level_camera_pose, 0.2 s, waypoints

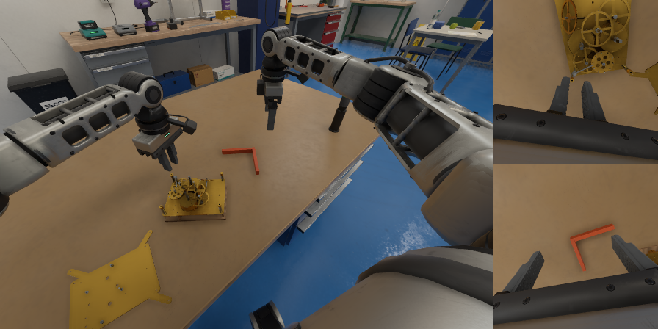R 75 320 544, 0 100 0, -2 0 -100, 105. L -214 365 370, -2 100 3, -35 2 -94, 20. Base. Head -25 45. Camera 495, 0 71 71, 100 0 0
R519580386500600500498500400105 L447591343498600503465502406020 B500500500 E500500

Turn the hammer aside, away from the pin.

L447594343498600502465501406016 E501500
